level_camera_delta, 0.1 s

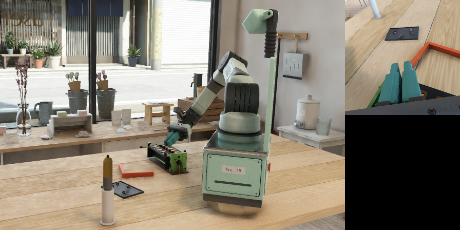R -3 496 1865, -51 40 -76, -83 0 55, 8. Camera 623, 1 20 98, 100 -3 0

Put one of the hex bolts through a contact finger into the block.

R501515499500500499498
